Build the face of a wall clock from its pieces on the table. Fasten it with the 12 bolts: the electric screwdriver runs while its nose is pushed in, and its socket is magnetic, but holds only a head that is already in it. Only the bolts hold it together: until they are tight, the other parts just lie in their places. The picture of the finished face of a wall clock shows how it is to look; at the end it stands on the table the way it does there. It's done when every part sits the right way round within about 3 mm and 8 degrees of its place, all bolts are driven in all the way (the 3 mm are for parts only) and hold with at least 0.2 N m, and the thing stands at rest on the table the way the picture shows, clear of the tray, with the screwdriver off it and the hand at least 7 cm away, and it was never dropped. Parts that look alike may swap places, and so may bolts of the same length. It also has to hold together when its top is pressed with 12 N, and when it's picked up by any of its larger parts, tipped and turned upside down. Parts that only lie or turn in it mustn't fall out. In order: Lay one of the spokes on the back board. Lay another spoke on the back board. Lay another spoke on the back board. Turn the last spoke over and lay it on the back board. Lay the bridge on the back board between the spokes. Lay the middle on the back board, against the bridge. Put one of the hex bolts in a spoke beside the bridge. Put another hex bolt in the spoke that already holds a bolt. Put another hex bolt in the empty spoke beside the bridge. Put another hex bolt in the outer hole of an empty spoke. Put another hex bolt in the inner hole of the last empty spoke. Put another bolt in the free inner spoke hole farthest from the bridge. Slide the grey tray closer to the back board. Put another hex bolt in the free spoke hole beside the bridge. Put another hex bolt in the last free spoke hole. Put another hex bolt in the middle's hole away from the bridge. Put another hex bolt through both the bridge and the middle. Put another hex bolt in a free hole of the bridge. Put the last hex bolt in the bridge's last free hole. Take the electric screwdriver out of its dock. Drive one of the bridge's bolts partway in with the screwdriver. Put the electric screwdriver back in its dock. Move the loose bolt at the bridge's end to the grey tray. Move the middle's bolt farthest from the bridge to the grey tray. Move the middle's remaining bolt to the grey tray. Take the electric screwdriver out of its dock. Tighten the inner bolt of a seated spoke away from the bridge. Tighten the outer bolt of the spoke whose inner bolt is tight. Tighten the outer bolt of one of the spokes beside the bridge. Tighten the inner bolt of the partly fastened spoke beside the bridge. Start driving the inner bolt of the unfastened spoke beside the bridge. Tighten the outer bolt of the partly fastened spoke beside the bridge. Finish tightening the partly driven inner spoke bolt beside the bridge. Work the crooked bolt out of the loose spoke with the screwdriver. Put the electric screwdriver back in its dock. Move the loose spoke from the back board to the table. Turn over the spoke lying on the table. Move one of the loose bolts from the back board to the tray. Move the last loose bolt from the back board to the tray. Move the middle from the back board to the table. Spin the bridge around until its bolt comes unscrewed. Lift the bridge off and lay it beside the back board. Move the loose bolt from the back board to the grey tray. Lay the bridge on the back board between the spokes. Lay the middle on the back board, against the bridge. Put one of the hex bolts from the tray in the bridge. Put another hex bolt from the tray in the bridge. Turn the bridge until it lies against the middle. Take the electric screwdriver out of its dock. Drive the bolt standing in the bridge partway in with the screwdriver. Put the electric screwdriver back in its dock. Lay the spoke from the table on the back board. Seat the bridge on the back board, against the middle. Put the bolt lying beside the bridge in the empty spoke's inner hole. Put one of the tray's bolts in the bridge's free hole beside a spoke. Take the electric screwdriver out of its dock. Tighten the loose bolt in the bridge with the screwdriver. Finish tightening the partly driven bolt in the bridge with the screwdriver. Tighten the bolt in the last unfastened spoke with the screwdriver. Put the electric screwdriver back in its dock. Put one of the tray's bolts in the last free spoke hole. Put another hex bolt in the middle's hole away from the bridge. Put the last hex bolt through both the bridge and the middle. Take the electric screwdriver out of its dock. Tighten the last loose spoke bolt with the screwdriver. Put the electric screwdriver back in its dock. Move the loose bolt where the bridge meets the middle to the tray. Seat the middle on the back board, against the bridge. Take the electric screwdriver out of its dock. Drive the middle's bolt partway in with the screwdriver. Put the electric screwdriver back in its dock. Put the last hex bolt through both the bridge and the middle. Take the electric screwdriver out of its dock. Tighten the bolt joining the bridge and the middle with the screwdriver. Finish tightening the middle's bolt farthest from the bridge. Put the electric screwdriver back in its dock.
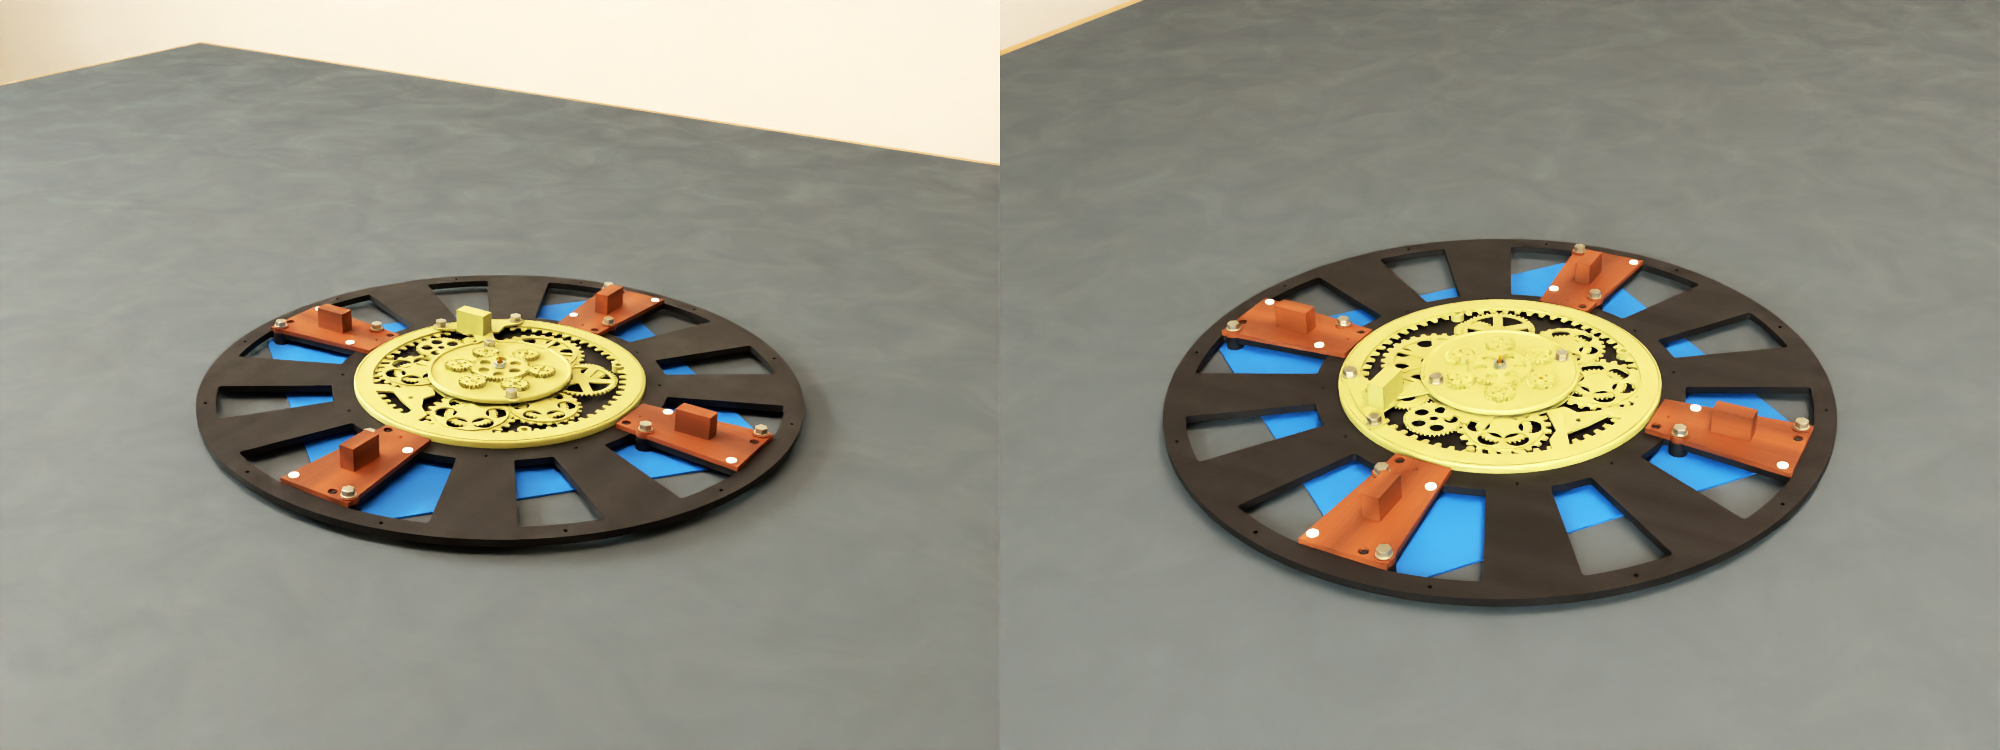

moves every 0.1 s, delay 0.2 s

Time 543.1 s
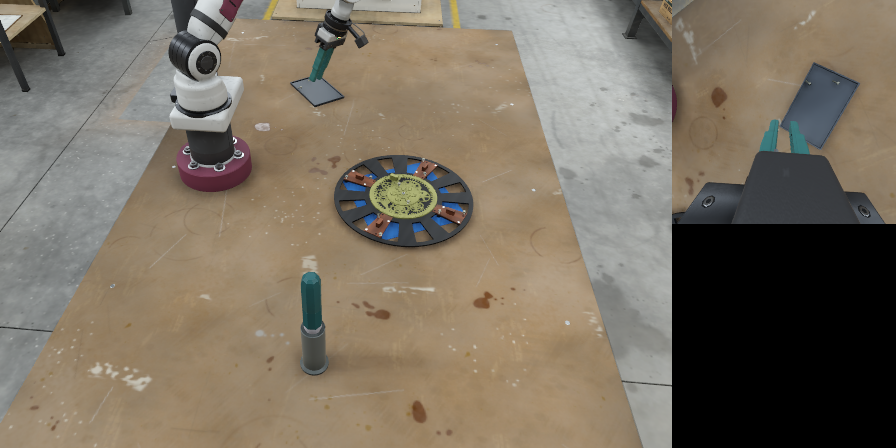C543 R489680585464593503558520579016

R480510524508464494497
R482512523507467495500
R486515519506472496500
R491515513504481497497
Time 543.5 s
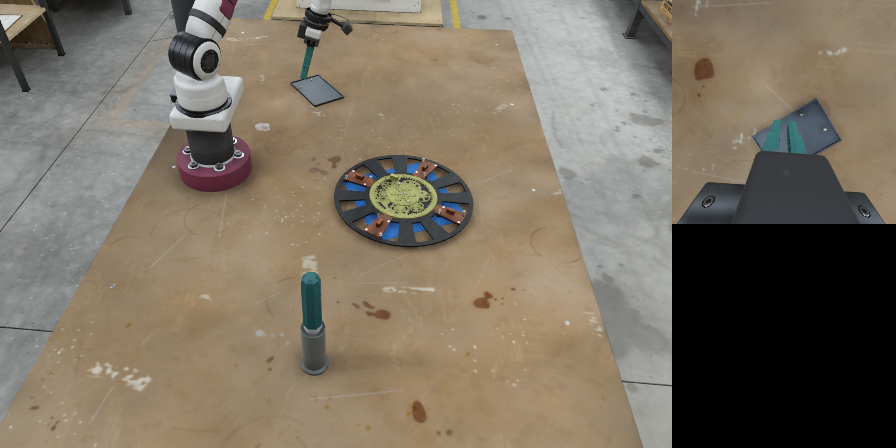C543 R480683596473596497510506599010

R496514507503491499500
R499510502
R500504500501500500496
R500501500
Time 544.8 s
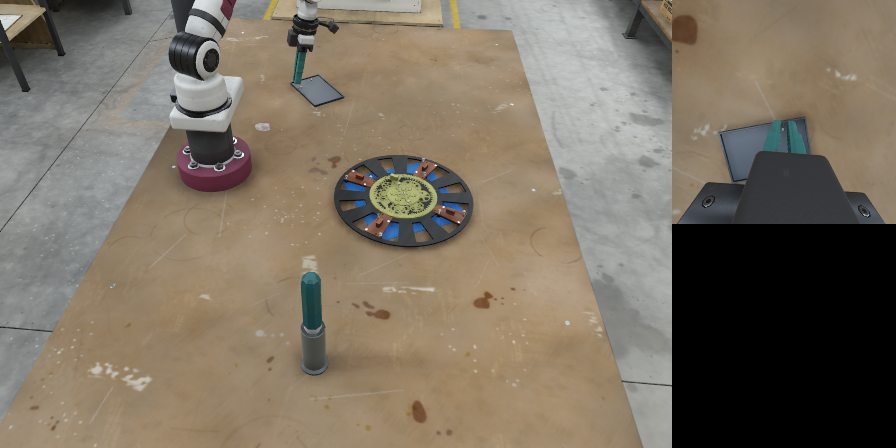C543 R474691603480598496473499596009

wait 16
R501501500
R506504501
R510507502
R510508502500501499500
R507507502
R504506501
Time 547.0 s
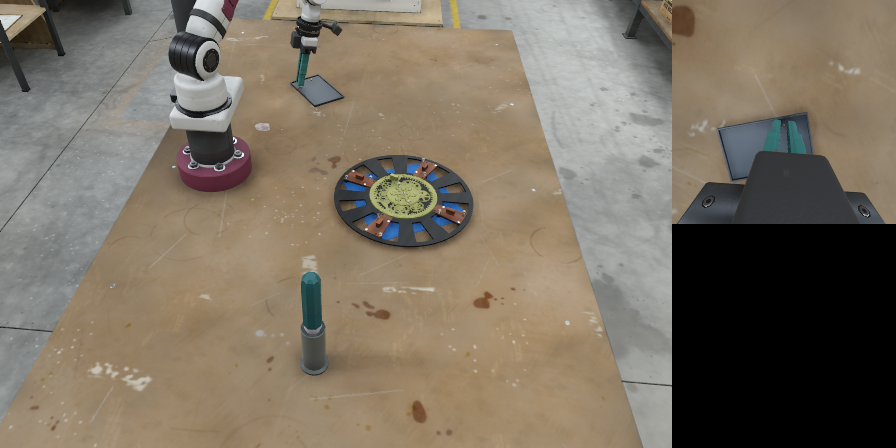C543 R476693603480598495473499596009

R502505500500500500500
R500503500
hold
hold
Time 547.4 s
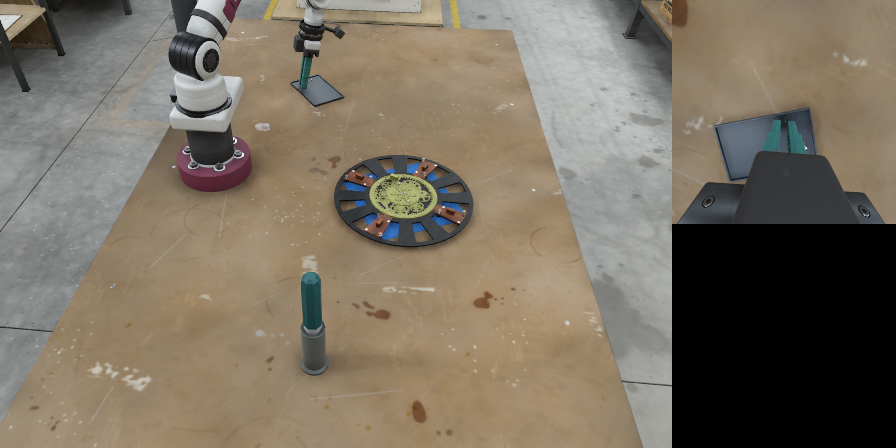C543 R478696604480598495474499597009

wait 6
R500501500
R500503500
hold
R500501500500500500491
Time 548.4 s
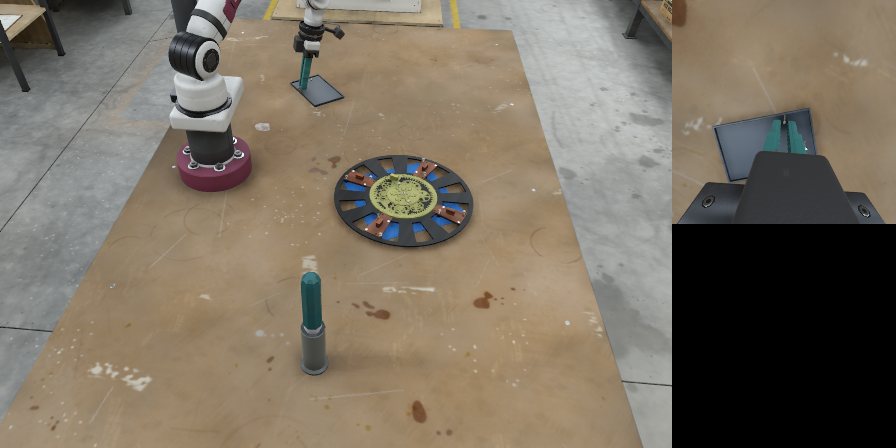C543 R478696604480598496474499597009

hold
hold
hold
hold
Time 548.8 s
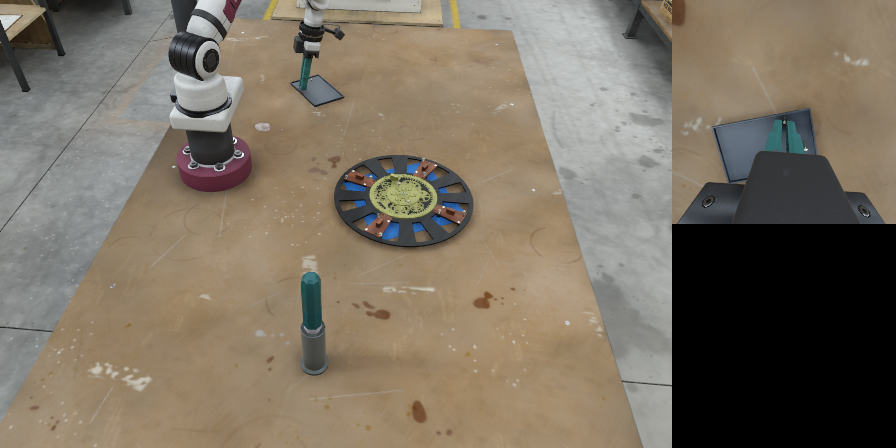C543 R478696604480598495474499597006

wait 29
R500496500
R500491499
R503485492498502498500
R508482483496504495500
R514486470493507491500
R521492458490510487500
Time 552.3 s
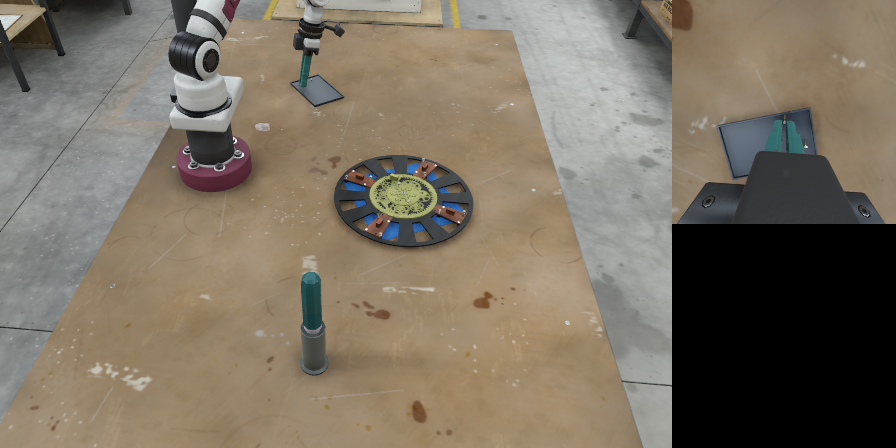C543 R478693603481598495475500597006

R526496450488512484500
R528498446488513483500
R528498445488513481500
R527497445489512481500
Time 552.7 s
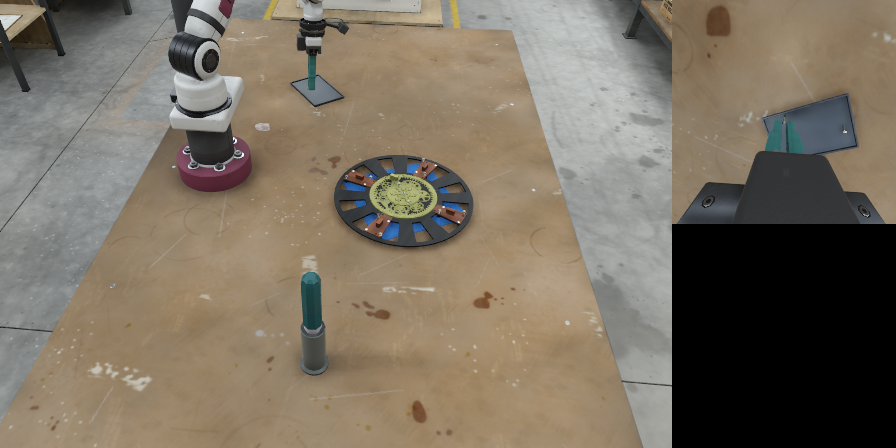C543 R486689587497599486489514598006

R526496446490512480500
R526496445491512479500
R526496446491512479500
R526498446492512479500
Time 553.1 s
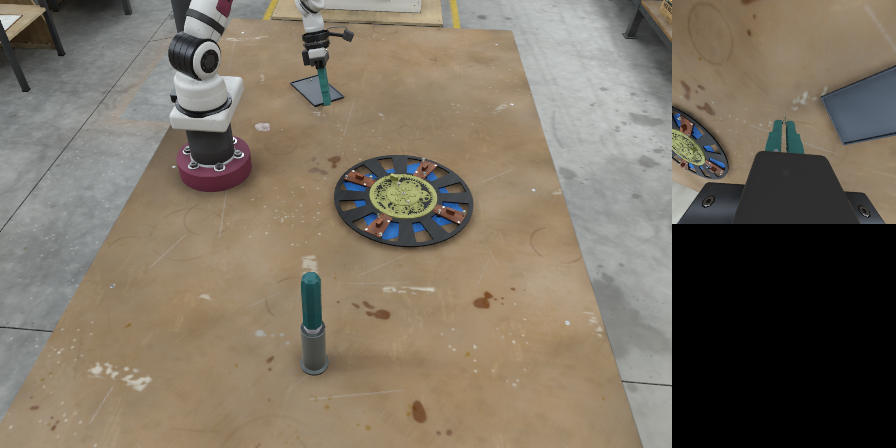C543 R497688568515595473509525596006

R526498446493511478500
R525496446494510477500
R525494446494510477500
R525494447495509477500
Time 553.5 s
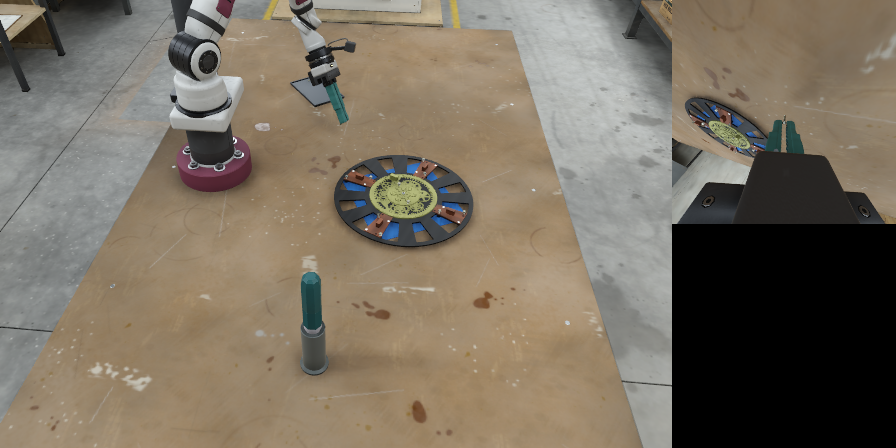C543 R509687543538583459536528589006

R525495448495508477500
R525496448496508476500
R524496449497507476500
R523496450498506477500
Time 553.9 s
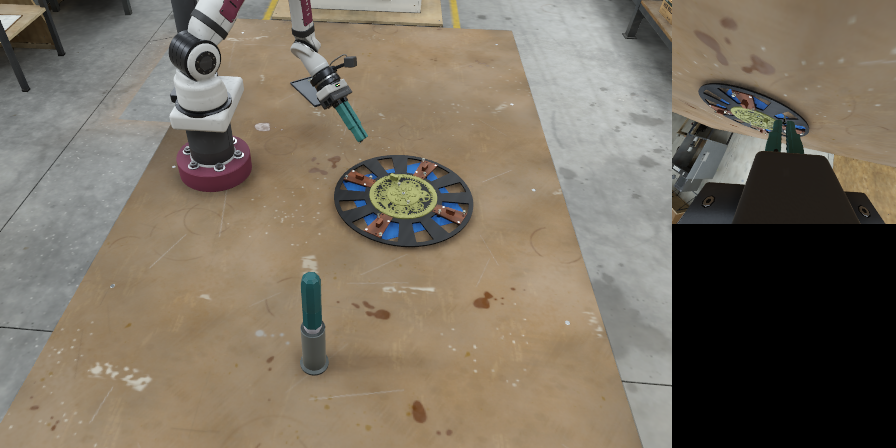C543 R520685521556565448555518582006

R519501460498504481500
R513508473498502487500
R507511486499501492500
R502510495
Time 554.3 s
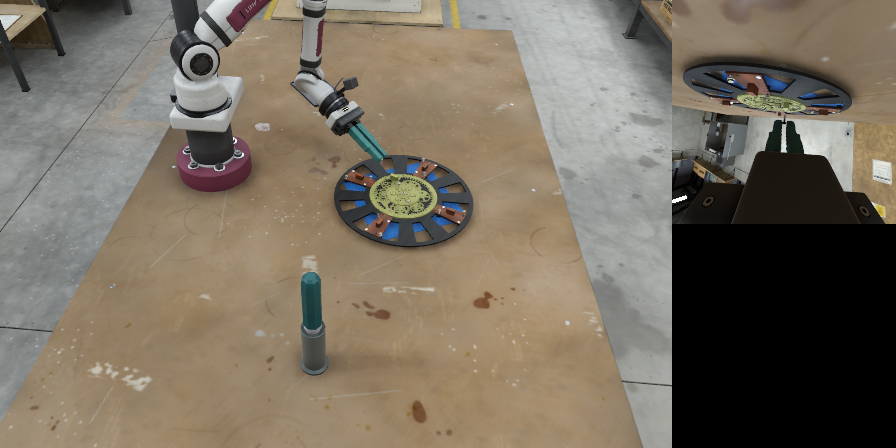C543 R529684503566547442564503576006

R500507499
R500503500
hold
hold
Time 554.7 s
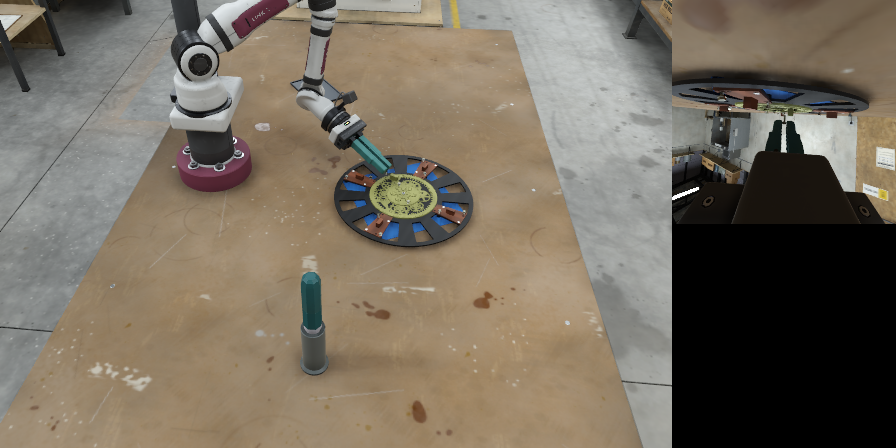C543 R532688498570540440566498576006

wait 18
R500502501
R500505502499499501500
R500506502498499501500
R500504502
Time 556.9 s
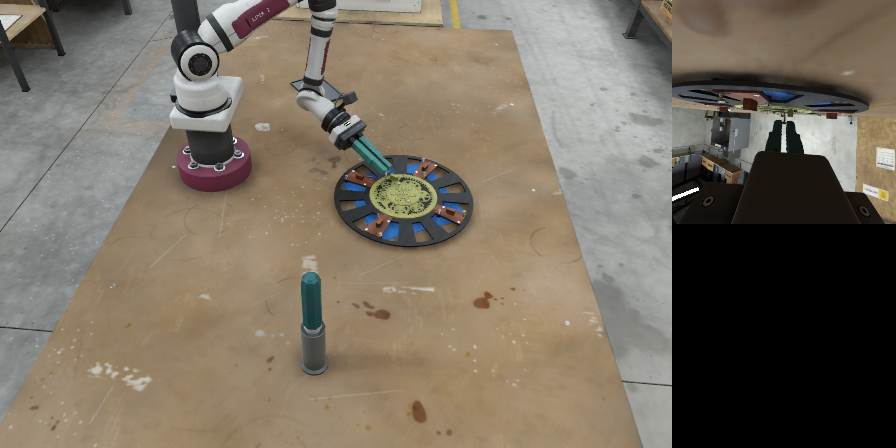C543 R532689498570540441566498576006

hold
hold
hold
hold
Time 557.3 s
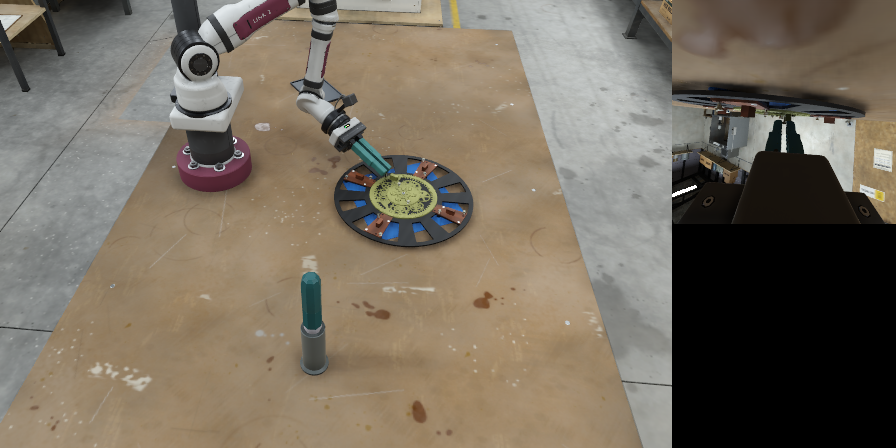C543 R532691498570539440565500576006

hold
hold
hold
R500500499
R500500499501501500500
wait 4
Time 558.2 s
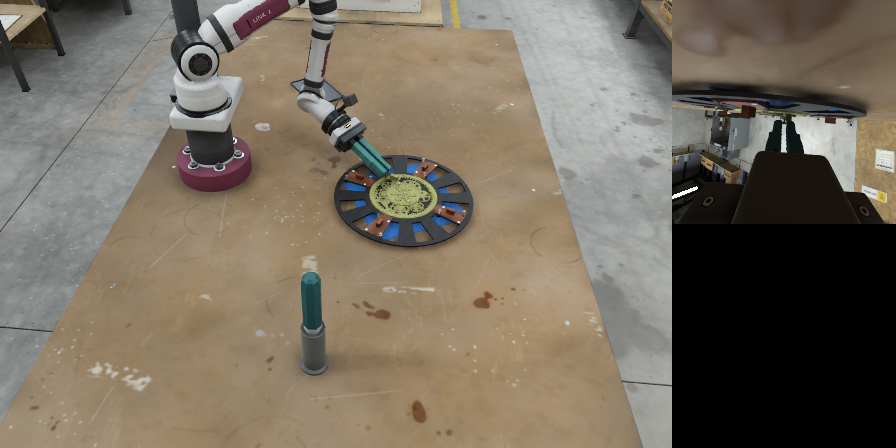C543 R532691498570540440565499576006

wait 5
R500501500
R500503500
R500504500
R500503500
R500503499
R500503499
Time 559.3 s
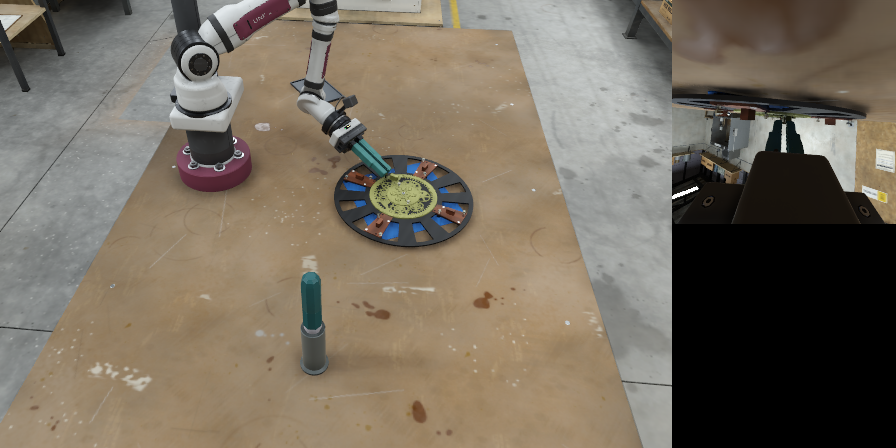C543 R532692498570540440566499576006

R500502500
R500501501
hold
R500501500
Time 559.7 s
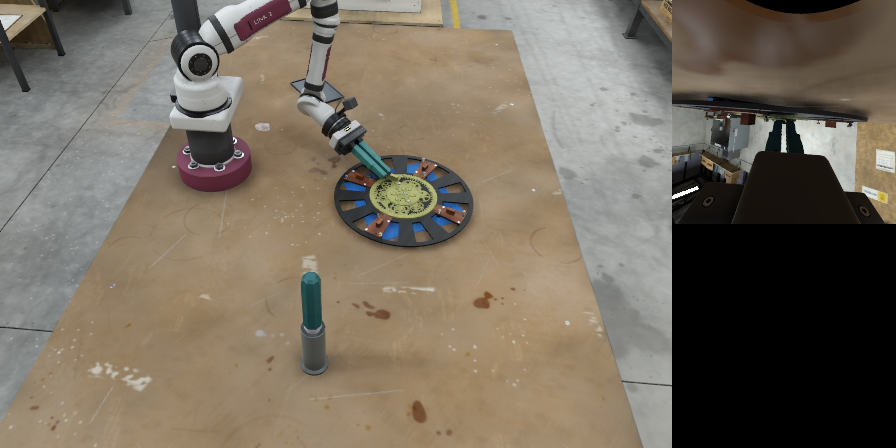C543 R532693498570540440566499576006

hold
hold
hold
hold
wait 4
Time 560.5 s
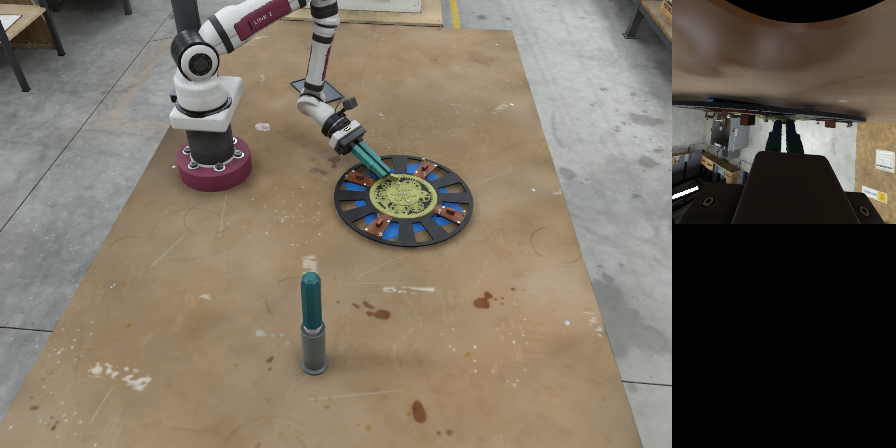C543 R532693498570540440566499576006

R500501500500500500509
hold
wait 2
R500500500500500501515
R500500500500500501504
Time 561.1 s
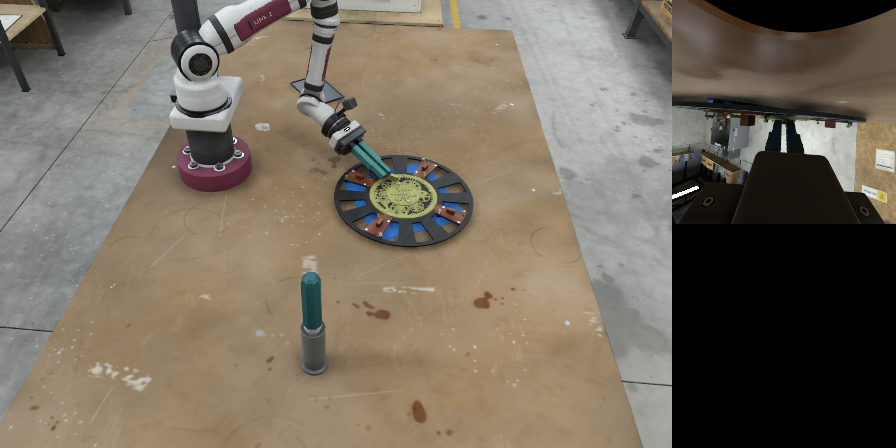C543 R532693498570539440566499576007

R500500499500500500497
hold
R500500500
R500500500500500500497
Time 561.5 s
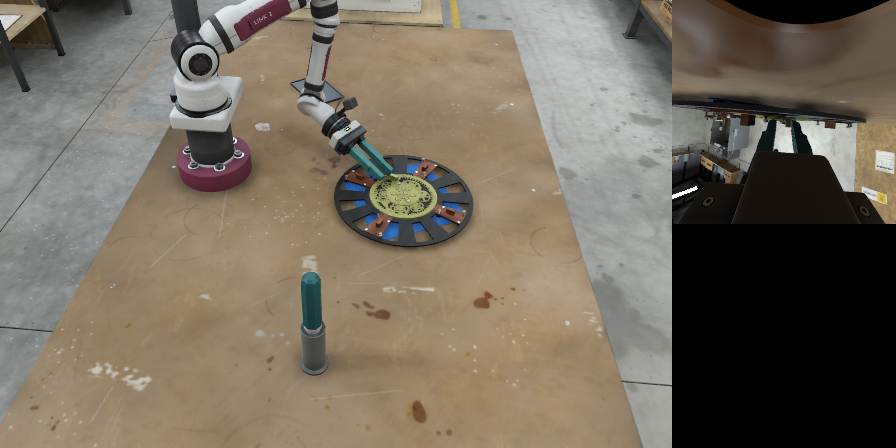C543 R532693498569540440565500576019

R500499500500500500497
R500498500500500500497
R500496500
R500492500
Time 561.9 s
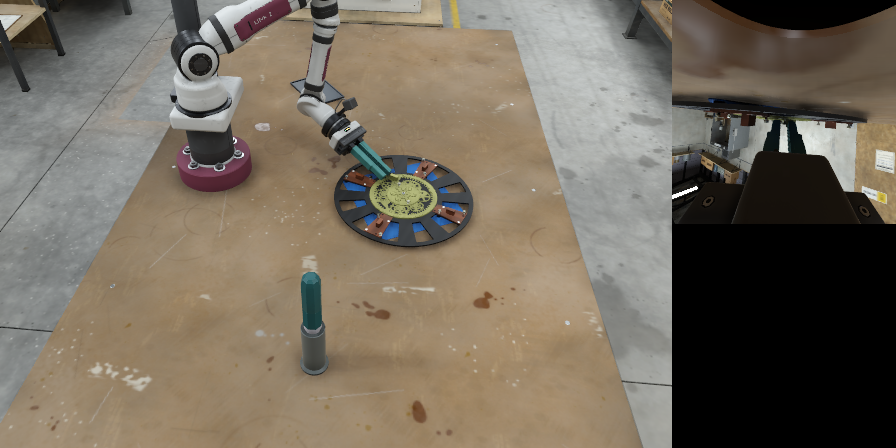C543 R532693498569540440565500576011

R500490500
R500491500
R500492500
R500495500
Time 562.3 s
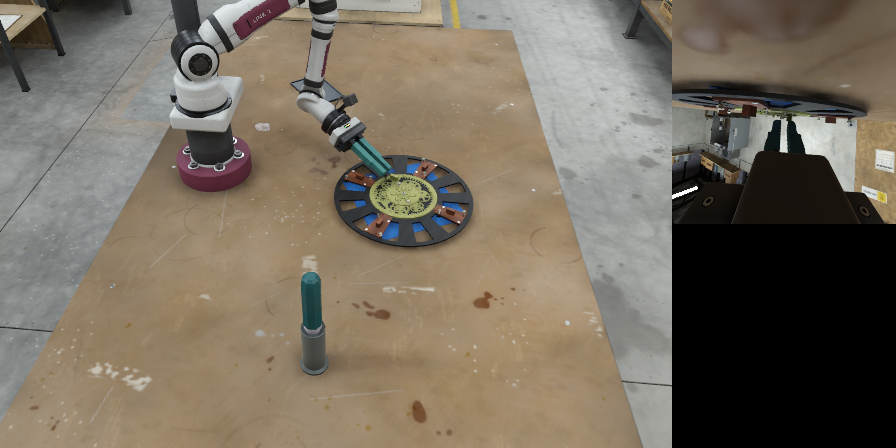C543 R532690498569540440565499576008

R500498500500500500518
hold
R500500500
hold
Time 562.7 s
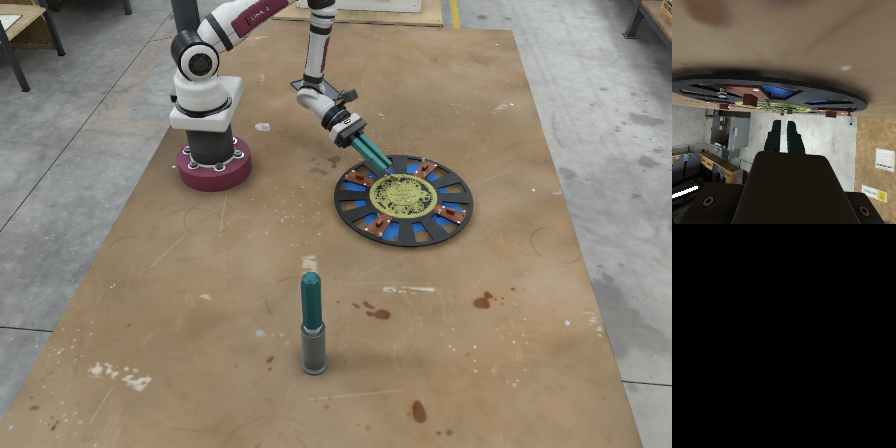C543 R532688498569540440565499576008

hold
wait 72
R499498503501500500500
R498496507502500501500
R493496517504501503500
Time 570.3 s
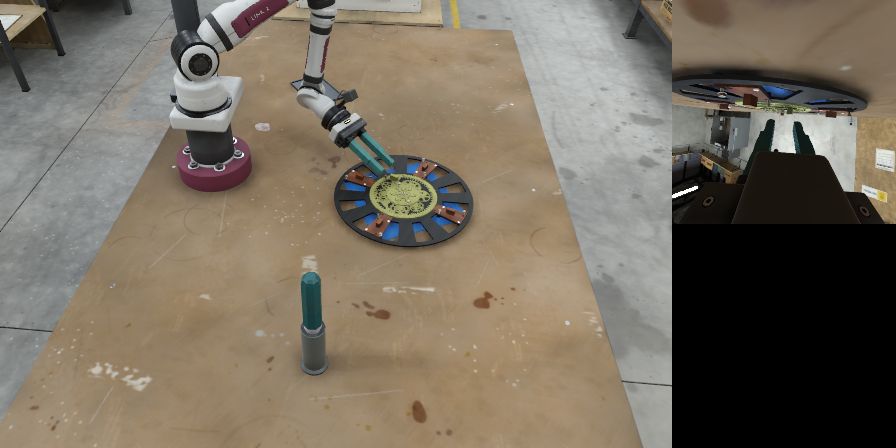C543 R532688498569540440565499576026

R488497530507501505500
R484500541511502507500
R481502548513502508500
R480503552513503509500
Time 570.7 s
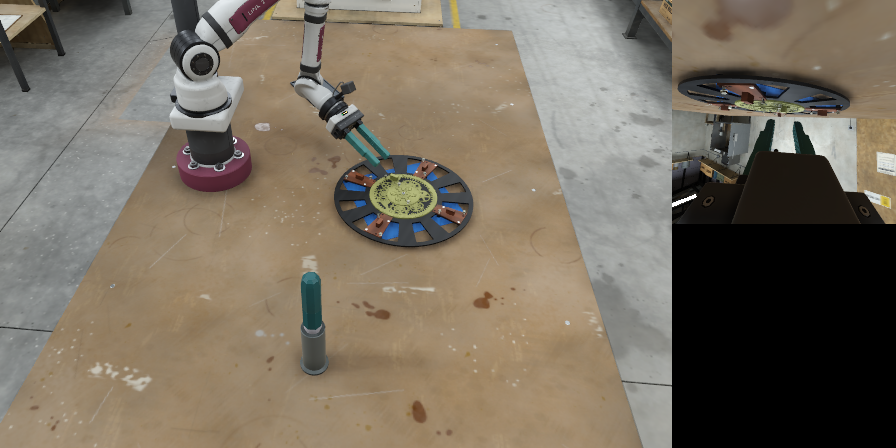C543 R529686505567546442566498575026

R480504554513503510500
R480504555513503510500
R479503554513503509497
R479503554514503510509
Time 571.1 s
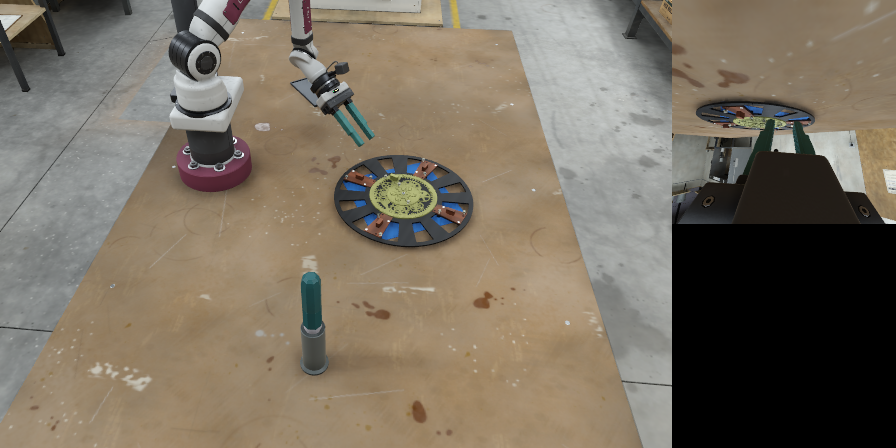C543 R520687526559563449569493572026

R480503554514503510500
R480503553513503510497
R479503553513503510500
R478502553513504511500
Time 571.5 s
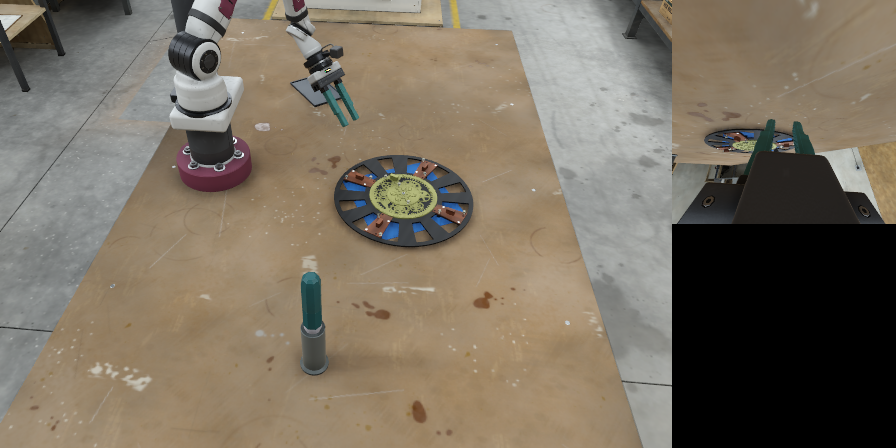C543 R511688548548578459574490567025

R478501553513504511500
R478502553513504511500
R478502553512504511500
R478501554512504511500
